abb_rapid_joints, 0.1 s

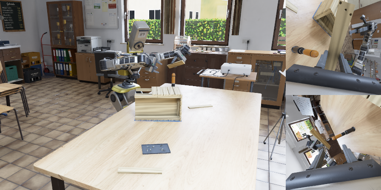R joints 107 61 -96 90 -22 68 28, 459 -162 320, -1 91 -40, -11 -40 -91, 57. L joints 106 55 -88 103 -39 61 20, 425 82 313, 0 -82 -57, -41 -52 75, 35. Torso joints 314. Base. Camera 1633 -1583 662, -66 70 -29, 73 69 0
T_ROB_R: MoveAbsJ [107.5,61.3,-95.8,90.4,-22.1,68.2,28.4], vmax, fine, tool0;
T_ROB_R: g_MoveTo 57.1;
T_ROB_L: MoveAbsJ [106.5,54.7,-87.6,102.6,-39.5,61.5,19.8], vmax, fine, tool0;
T_ROB_L: g_MoveTo 35.2;
Set_torso [313.6];
Set_base [0.0,0.0,0.0];

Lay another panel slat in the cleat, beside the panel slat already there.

T_ROB_R: MoveAbsJ [97.9,58.1,-90.1,90.7,-12.0,59.2,16.8], vmax, fine, tool0;
T_ROB_L: MoveAbsJ [100.5,56.0,-85.1,105.9,-32.5,51.6,21.6], vmax, fine, tool0;
T_ROB_L: g_MoveTo 25.2;
Set_base [0.0,0.1,0.0];
